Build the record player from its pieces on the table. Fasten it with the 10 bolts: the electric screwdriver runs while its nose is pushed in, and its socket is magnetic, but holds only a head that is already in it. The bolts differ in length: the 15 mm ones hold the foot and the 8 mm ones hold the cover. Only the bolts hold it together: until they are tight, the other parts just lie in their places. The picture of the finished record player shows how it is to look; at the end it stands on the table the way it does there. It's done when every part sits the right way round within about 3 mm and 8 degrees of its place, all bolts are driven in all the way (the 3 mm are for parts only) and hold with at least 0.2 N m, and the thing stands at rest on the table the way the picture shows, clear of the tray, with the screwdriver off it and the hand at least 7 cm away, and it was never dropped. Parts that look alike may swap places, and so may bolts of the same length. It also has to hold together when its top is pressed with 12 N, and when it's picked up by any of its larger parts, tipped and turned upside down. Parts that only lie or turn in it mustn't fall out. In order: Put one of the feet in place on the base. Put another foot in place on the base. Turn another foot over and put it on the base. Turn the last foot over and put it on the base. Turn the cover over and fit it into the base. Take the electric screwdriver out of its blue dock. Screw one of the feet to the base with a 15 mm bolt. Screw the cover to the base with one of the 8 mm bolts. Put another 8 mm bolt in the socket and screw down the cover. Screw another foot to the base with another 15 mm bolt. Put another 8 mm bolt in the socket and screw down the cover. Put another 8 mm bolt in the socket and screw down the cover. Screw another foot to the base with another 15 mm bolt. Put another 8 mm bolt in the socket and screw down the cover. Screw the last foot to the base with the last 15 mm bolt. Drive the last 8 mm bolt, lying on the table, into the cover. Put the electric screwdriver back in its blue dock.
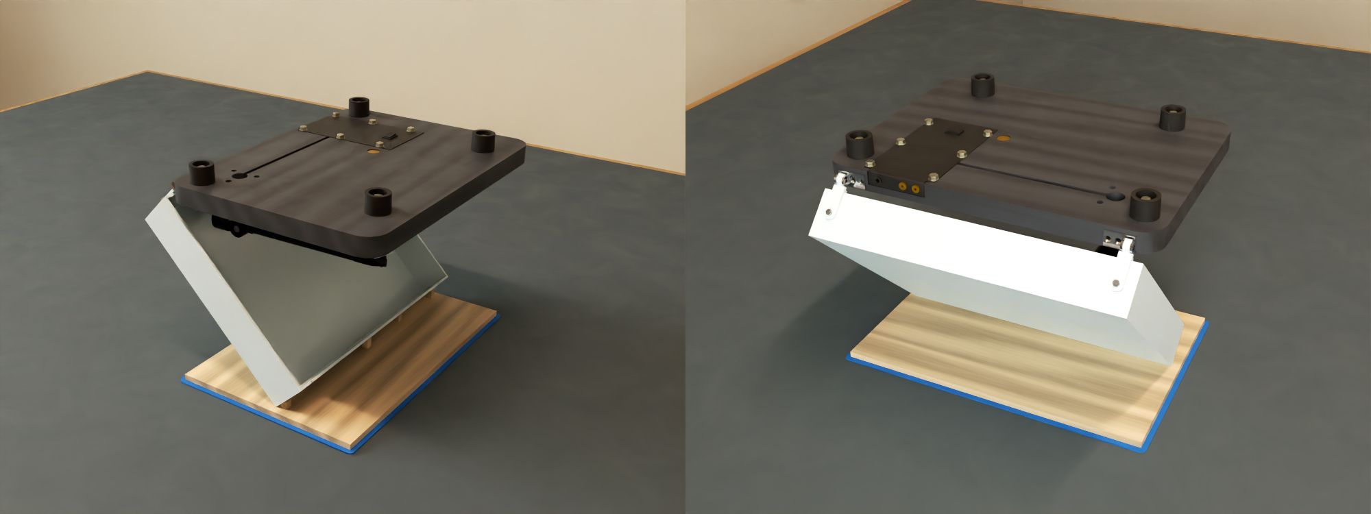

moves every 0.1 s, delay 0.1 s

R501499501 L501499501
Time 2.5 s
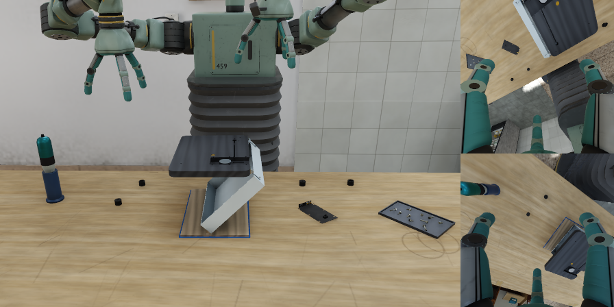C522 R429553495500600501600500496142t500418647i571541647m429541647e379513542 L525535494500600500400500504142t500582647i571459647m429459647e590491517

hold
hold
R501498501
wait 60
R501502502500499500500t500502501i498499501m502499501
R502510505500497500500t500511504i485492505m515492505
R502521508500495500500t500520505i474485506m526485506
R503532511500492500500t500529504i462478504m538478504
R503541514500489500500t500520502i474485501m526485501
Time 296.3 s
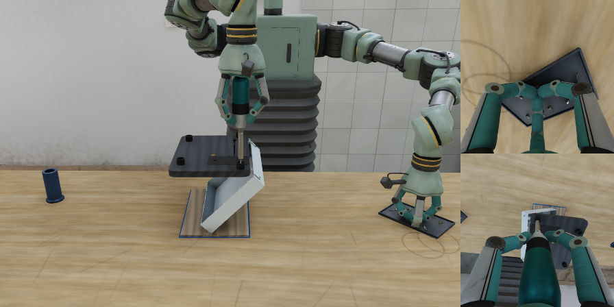C522 R505558447499600501410499544023t500481646i518511646m484509646e472505509 L611630456499600499439500579001t500509630i507495629m494497629e641547517

R499499503499535499500t502525485i469478475 Li496503498m503501499
R499499502499547499500t502525485 Lt500499500i497502499m502501500
R499499502499554499500t502525486i469479476 Lt500499501i499501500m501500501
R500499502499557499500t502525485 Lm501500500
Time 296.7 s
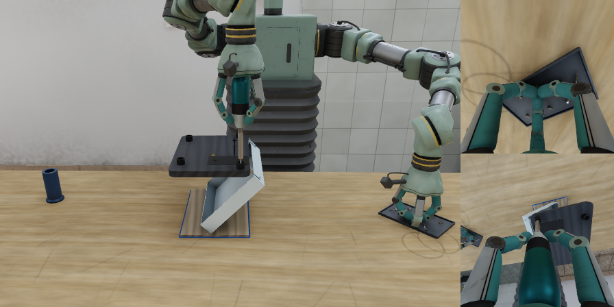C522 R505558447500600500449500586023t500481646i519511646m485509646e471506509 L611629456499600499439500579000t500509631i507496631m493497630e641547517

R500499503499557499500t502525486 Li498501499m502501500
R499498503500554499500t502525485i469479475 Li497502498m502501499
R498498503500545499500t502525485 Lt500498499
R498498502500513500500t502525485
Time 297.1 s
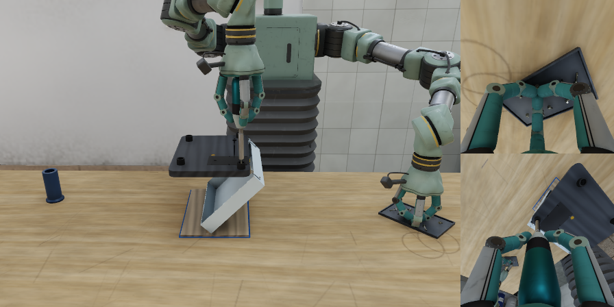C522 R505558447501600499502501600023t500481646i519511646m485509646e469506509 L611629456499600499439500579000t500509631i507496631m494497630e641547517

R498499502500479501500t502525485
R498499501500453501500t502525486
R499498501500444501500t502525486 L499498502
R500498501501441500500t502525486i469479476 L499495502
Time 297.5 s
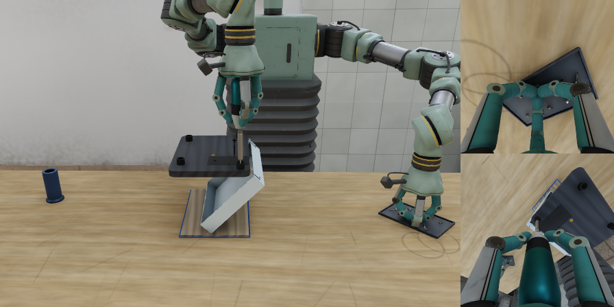C522 R505558447501600500465500594023t500481646i519511646m485509646e470506509 L611629456499600499439500579000t500509631i507496631m494497630e641547517

R500498502501442501500t502525485 L499493502
R500498503500445501500t502525485 L499491501
R499499503500452500500t502525485i469479475 L499490501
R499499503500468500500t502525485 L499490501
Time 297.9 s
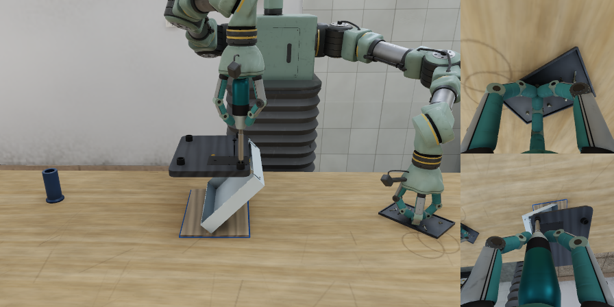C522 R505559447499600501415499553023t500481646i519511646m485509646e472505509 L611627456500600499439500579000t500508631i507496631m494497630e642546517

R498499503500484500500t502525485 L499491501
Rt502525485 L499493501
Rt502525485
Rt502525485
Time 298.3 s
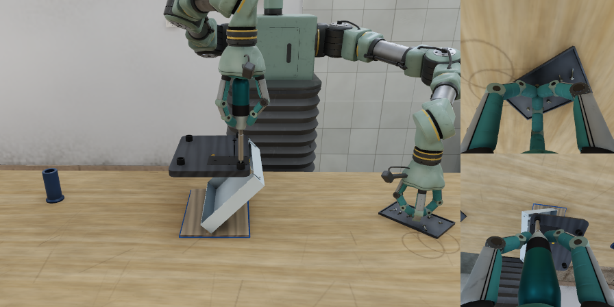C522 R505559447499600501408499540023t500481646i519511646m485509646e472505509 L611625456500600499439500579000t500508631i507496631m494497630e642545517

Rt502525485
R499498502t502525485
Rt502525485
Rt502525485
Rt502525485
Rt502525485
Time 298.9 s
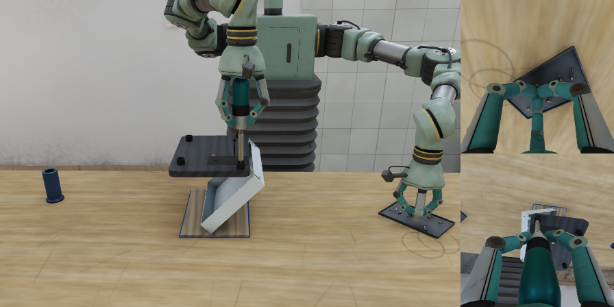C522 R505559447499600501409499540023t500481646i519511646m485509646e472505509 L611625456500600500439500579000t500508631i507496631m494497630e642545517

Rt502525485
Rt502525485
Rt502525485
Rt502525485
R498499503t502525485
R497502504t502525485
R497503504t502525485
Rt502525485
R499500502t502525485
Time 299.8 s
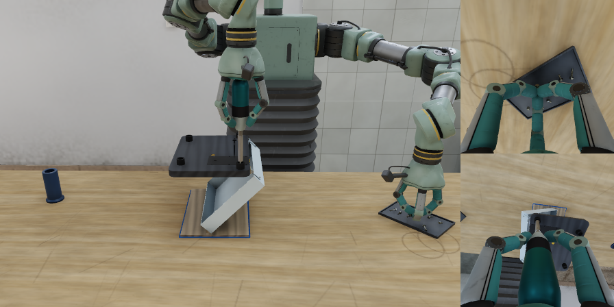C522 R504560447499600501409499540023t500481646i519511646m485509646e471505509 L611625456500600500439500579000t500508631i507496631m494497630e642545517

Rt502525485
Rt502525485
R500499502t502525485i469479476m526484481
R500499503t502525485
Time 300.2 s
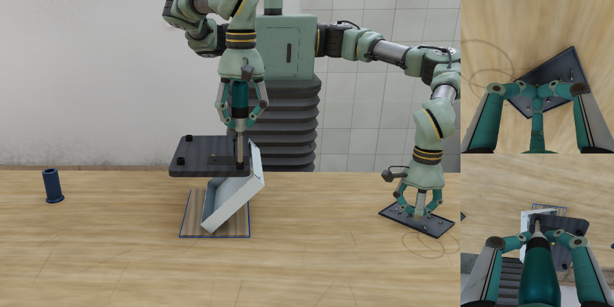C522 R505560447499600501409499540023t500481646i518511646m485509646e471505509 L611625456500600499439500579000t500508631i507496631m494497630e642545517

Rt502525485
R498499504t502525485i469478475
R497499504t502525485i468478475
R497499503t502525485
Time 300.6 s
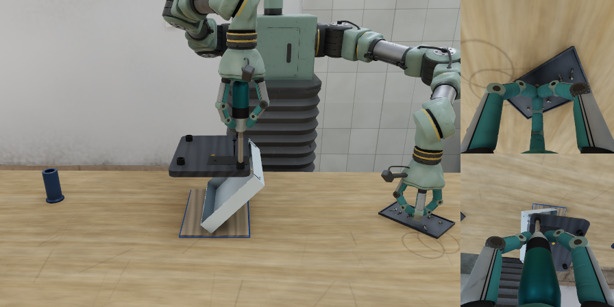C522 R505560447499600501409499540023t500481646i519511646m484509646e470505509 L611625456500600500439500579000t500508631i507496631m494497630e642545517

R497499502t502525485
R498499501t502525485i469479475
R499499501t502525485
Rt502526485
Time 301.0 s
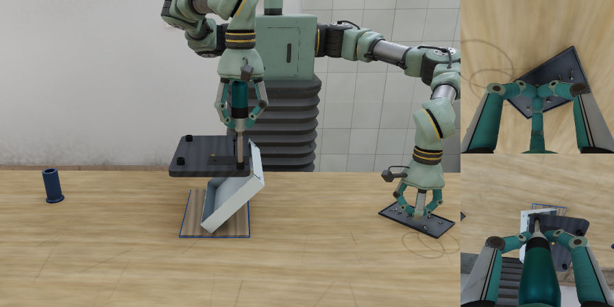C522 R504560447499600501409499540023t500481646i518511646m484509646e470505509 L611625456500600499439500579000t500508631i507496631m494497630e642545517

R500500502t502526485i468479475
Rt502525485m527485481
Rt502525485i469478475
Rt502525485
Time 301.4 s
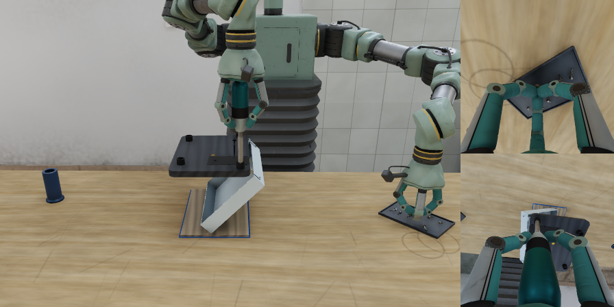C522 R505560447499600501409499540023t500481646i518511646m484509646e471506509 L611625456500600499439500579000t500508631i507496631m494497630e642545517

Rt502525485
Rt502525485i469479476
Rt502525485
Rt502525485
Rt502525485i469479475
Rt502525485
Rt502525485
Rt502525485i469479476
Rt502525485
Rt502525485
Rt502525485
Rt502525485
Rt502525485
Rt502525485
Rt502525485
Rt502525485
Rt502525485
Rt502525485i469478475
Rt502525485
Rt502525485
Rt502525485i469479476
Rt502525485
Rt502525485
Rt502525485
Rt502525485
Rt502525485i469478475
Rt502525485
Rt502525485
Rt502525485i469479476
Rt502525485
Rt502525485
R499502502t502525485
R499503502t502525485
R499504502t502525485
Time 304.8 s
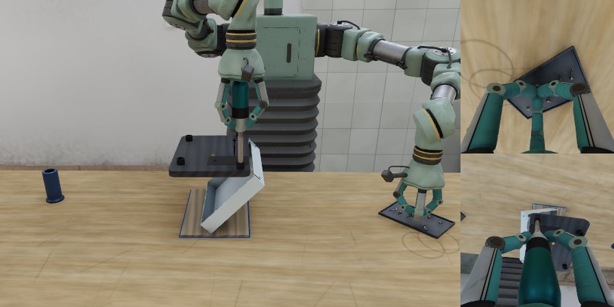C522 R505560447499600501409499540023t500481646i518511646m484509646e471506509 L611625456500600499439500579000t500508631i507496631m494497630e642545517

R499505502t502525485
Rt502525485
R498505502t502525485
Rt502525485m526485481
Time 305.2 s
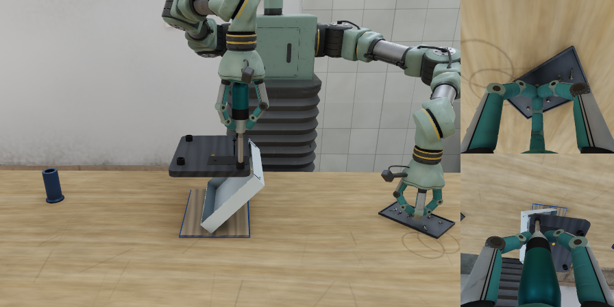C522 R505561447499600500409499540023t500481646i518511646m484509646e471506509 L611625456500600499439500579000t500508631i507496631m494497630e642545517

Rt502525485
Rt502525485i469478475
R498503501t502525485
Rt502525485
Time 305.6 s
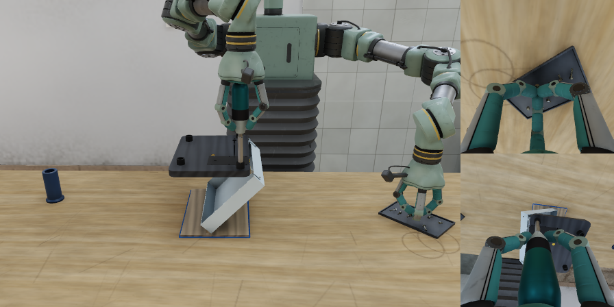C522 R505561447499600500408499540023t500481646i518511646m484509646e470506509 L611625456500600499439500579000t500508631i507496631m494497630e642545517

R499504501t502525485
Rt502525485
Rt502525485
R499504502t502525485i469479476
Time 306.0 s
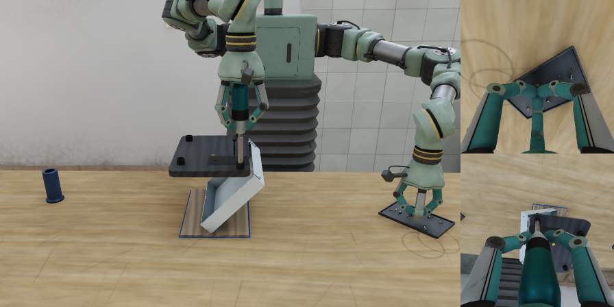C522 R505561447499600501409499540023t500481646i518511646m484509646e471506509 L611625456500600499439500579000t500508631i507496631m494497630e642545517

Rt502525485e500508497
Rt502525485
R498503502t502525485
Rt502525485
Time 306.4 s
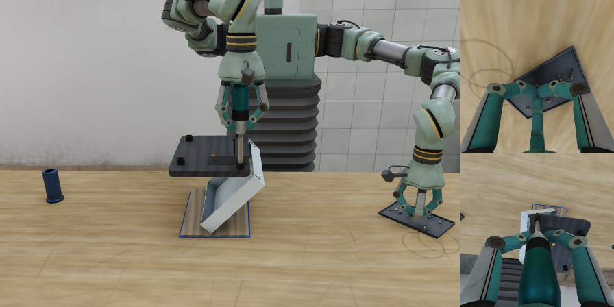C522 R505562447499600500408499540023t500481646i518511646m484509646e470507508 L611625456500600499439500579000t500508631i507496631m494497630e642544517

Rt502525485
Rt502525485i469478475
R498503501t502525485
R499504501t502525485i469479476
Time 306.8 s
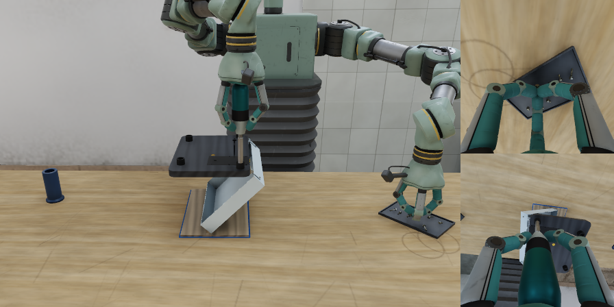C522 R505562447499600500408499540023t500481646i518511646m484509646e470507508 L611625456500600499439500579000t500508631i507496631m494497630e642544517

Rt502525485
Rt502525485
Rt502525485
R498504502t502525485
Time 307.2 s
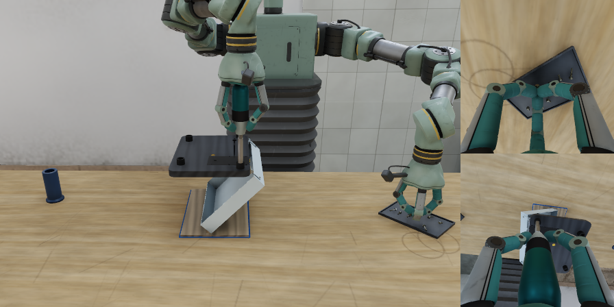C522 R505562447499600500408499540023t500481646i518511646m484509646e470507508 L611625456500600499439500579000t500508631i507496631m494497630e642544517

Rt502525485
R498505502t502525485
Rt502525485
Rt502525485
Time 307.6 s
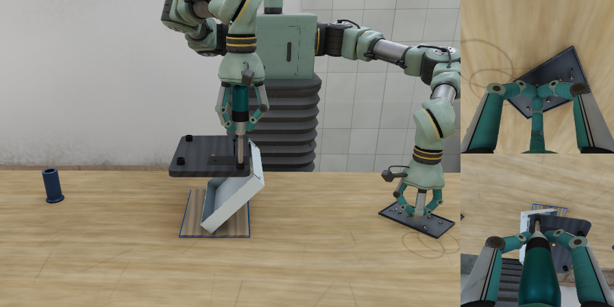C522 R505562447499600500408499540023t500481646i518511646m484509646e470507508 L611625456500600499439500579000t500508631i507496631m494497630e642544517

R499506501t502525485
Rt502525485 L499499501
R499507501t502525485i469478475
R498508502t502525485i469478476
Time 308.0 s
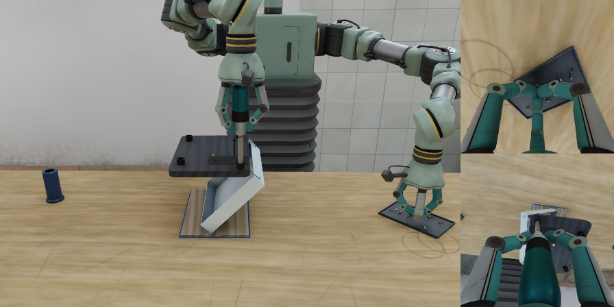C522 R505562447499600500408499540023t500481646i518511646m484509646e470508508 L611625456500600499439500579000t500508631i507496631m494497630e642544517

Rt502525485
R498509501t502525485
Rt502525485
R498510501t502525485
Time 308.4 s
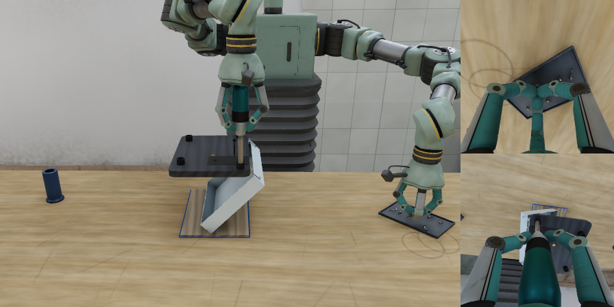C522 R505562447499600500409499540023t500481646i518511646m485509646e470508508 L611625457500600499439500579000t500508631i507496631m494497630e641544517

Ri469482478m531482476
R498510501
R498511501
hold
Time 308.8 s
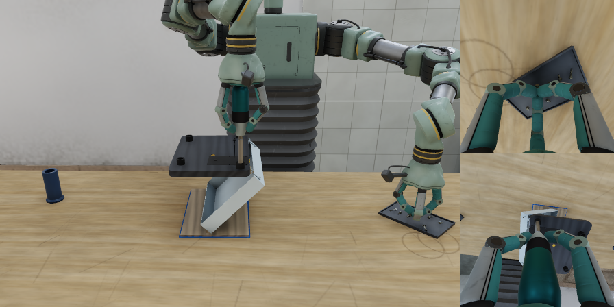C522 R505563448499600500408499540023t500481646i518511646m485509646e470508508 L611625457500600499439500579000t500508631i507496631m494497630e641544517

hold
hold
R498511501
hold
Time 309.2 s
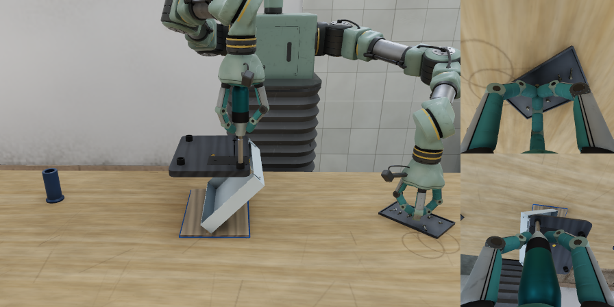C522 R505563448499600500408499540023t500481646i518511646m485509646e470508508 L611625457500600499439500579000t500508631i507496631m494497630e641544517

hold
hold
hold
hold
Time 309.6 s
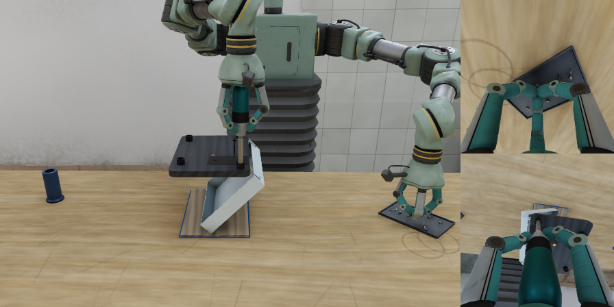C522 R505563448500600500408499540023t500481646i521508646m488512646e470508508 L611625457500600499439500579000t500508631i507496631m494497630e641544517

hold
hold
hold
hold
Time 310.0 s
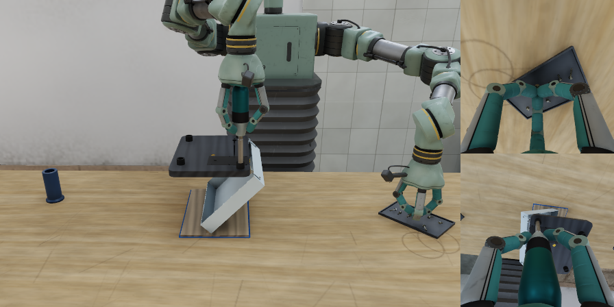C522 R505563448500600500408499540023t500481646i520509646m487512646e470508508 L611625457500600499439500579000t500508631i507496631m494497630e641544517

hold
hold
hold
hold
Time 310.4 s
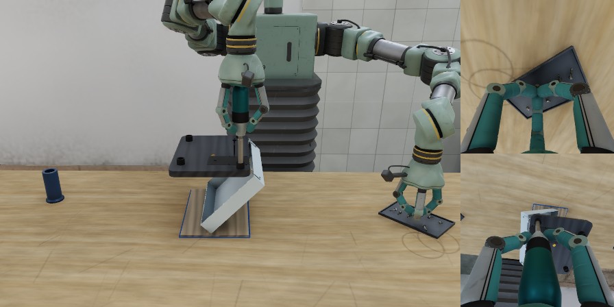C522 R505563448499600500408499540023t500481646i520509646m487512646e470508508 L611625457500600499439500579000t500508631i507496631m494497630e641544517

hold
hold
hold
hold
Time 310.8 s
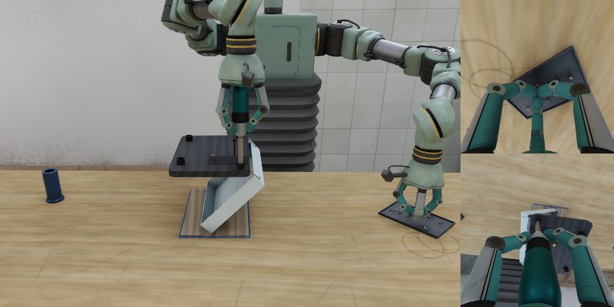C522 R505563448499600500408499540023t500481646i520509646m487512646e470508508 L611625457500600499439500579000t500508631i507496631m494497630e641544517

hold
hold
hold
hold
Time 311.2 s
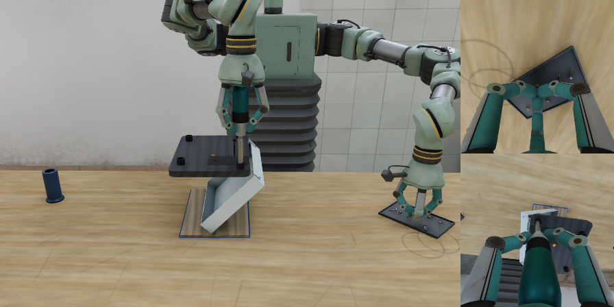C522 R505563448499600500408499540023t500481646i520509646m487512646e470508508 L611625457500600499439500579000t500508631i507496631m494497630e641544517

hold
hold
hold
hold
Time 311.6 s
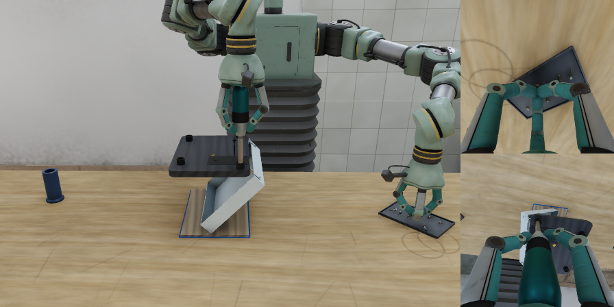C522 R505563448499600500408499540023t500481646i520509646m487512646e470508508 L611625457500600499439500579000t500508631i507496631m494497630e641544517

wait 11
R498509501 L498496500
R498504501 L497488501
R498498501 L494480501500500501500
R498492501 L490476503498498504500
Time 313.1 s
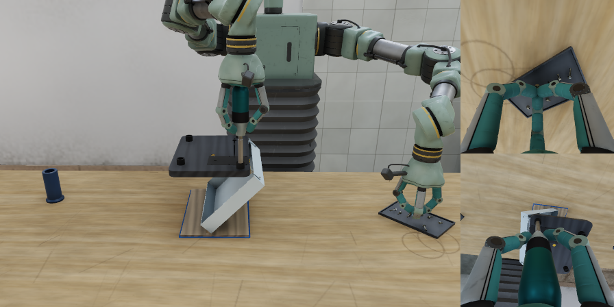C522 R505563448499600501408499540023t500481646i520509646m487512646e470508508 L611622456499600499439500579000t500508631i507496631m494497630e642543517

R499485502 L485478505496497509500
R501477503 L481481506493495514500
R506471505499499500500 L478484507492494518500
R516475511499495500500 L475485509491493519500
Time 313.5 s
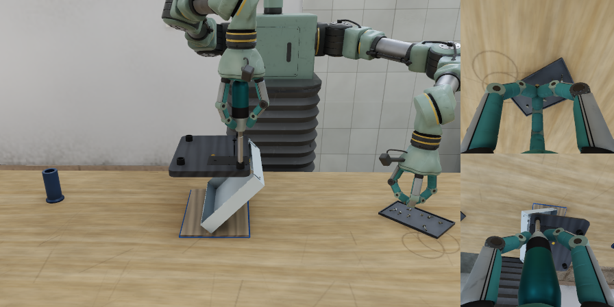C522 R505557447499600501408499540023t500481646i520509646m487511646e472504509 L604616457486599492436497576000t500508631i507496631m494497630e648542522

R525488515500492500500 L472487509490493520500
R531496517500490500500m529481476 L470488508490493520500
R533500517500489500500 L470490507490493521500
R535501518500489500500 L470490508490494521500
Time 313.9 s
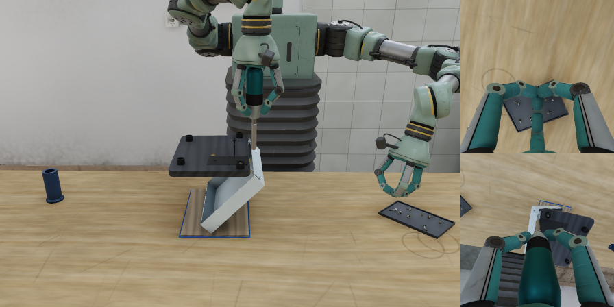C522 R515554452499600501405499530023t500481646i520509646m486511646e475502510 L594612459464591479431489572000t500508631i507496631m494497630e655547529

R535502519500488499500i468483478 L470489508490493521500
R536502520500488499500m530481476 L469489509490493521500
R536502520500488499500 L469489509490493521500
R535502519500489500500 L469490508490493521500
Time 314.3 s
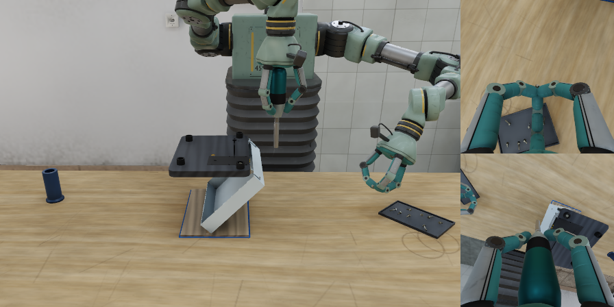C522 R528556458499600501401499516023t500481646i520509646m487511646e480502510 L583608461446577466429480567000t500508631i507496631m494497630e659554536

R535502518501489500500 L469490507490493521500
R534503518500489499500i468482478 L469490507490493520500
R533504518500489499500i468482477 L469490508489493520500
R528505516500490499500m530482476 L468490508489493520500
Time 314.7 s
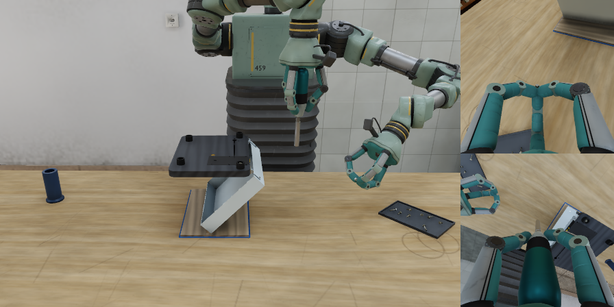C522 R540557464500600501400499503023t500481646i520509646m487511646e487502510 L573605463433557452429471564000t500508631i507496631m494497630e661561542

R523505514500491500500 L468490509490493521500
R519506512500492500500 L468490509490494521500m503501499
R516507510500493500500 L467490509490494521500
R512509508 L467490509489493521500
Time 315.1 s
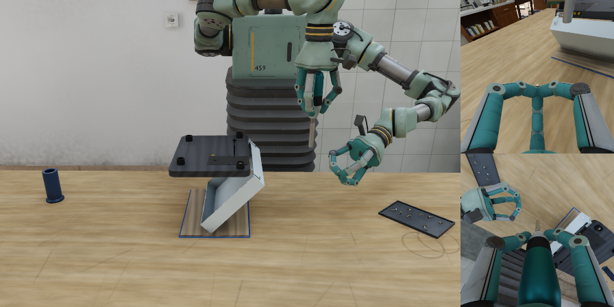C522 R548560468499600501400499493023t500481646i520509646m487511646e492503510 L562601465426533441433461563000t500508631i507496631m494497631e657576547

R509511506500497499500 L468490508490493520500
R505511505 L472491508491493518500
R503511504i468482477 L477493506493494515500e464548522
R501511503500499500500 L486496504495496509500
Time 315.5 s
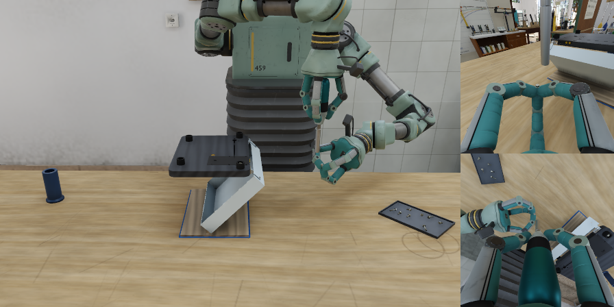C522 R551564469500600501400500490023t500481646i520509646m487511646e493506509 L552597467426510433437453562000t500509631i507496631m494497631e645596556

R500510502 L493497502t500498499i496502498
R500506502 Lt500497499m504502498
Li495503497
R499499502 Lt500498499i497502498m503501499
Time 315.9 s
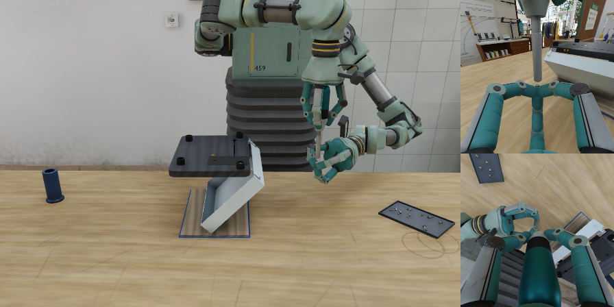C522 R551568469499600501401500489023t500481646i521509646m487511646e493508508 L551597467427506432438453562000t500508632i507496631m494497631e642600558

hold
hold
hold
hold
hold
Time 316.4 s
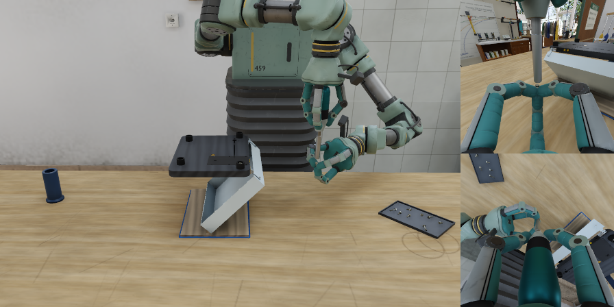C522 R551568469499600501401500489023t500481646i521509646m487512646e493508508 L551597467427506432438452562000t500508632i507496632m494497631e642600558

Rm530482476
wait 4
Ri468481477
hold
hold
Ri468482477
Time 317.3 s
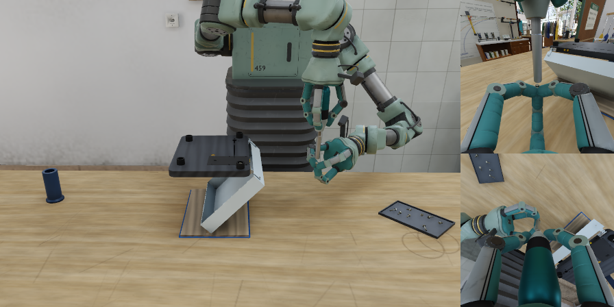C522 R551568469499600501401500489023t500481646i521509646m487512646e493508508 L551597467427506432438453562000t500508632i507496632m494497631e642600558

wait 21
Rm530482476
hold
hold
hold
R499498501500503500500
R499499501500509500500
R499499501500515500500
R499500501500518500500
R499500501500519500500
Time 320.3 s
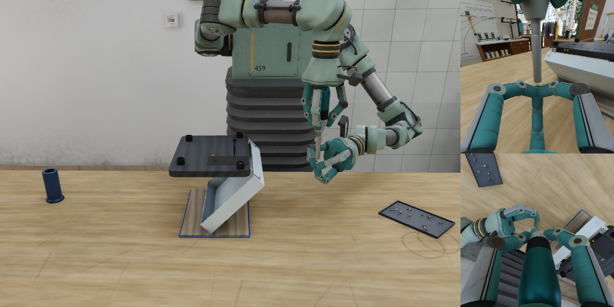C522 R551568469499600502400499501023t500481646i521509646m487512646e493509508 L551597467427506432438452562000t500508632i507496632m494497631e642600558

R499500501500519500500
R499500501500519500500
R499499501500518500500
R499500501500516500500
